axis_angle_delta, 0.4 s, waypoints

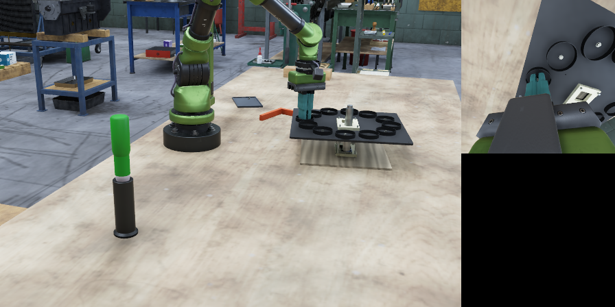R 320 63 103, 0 0 -100, 77 63 0, 5. Camera 563 -1418 504, -28 90 -33, 95 30 1

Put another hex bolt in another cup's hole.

position: 0.2 0.0 0.0; gripper: 0.0
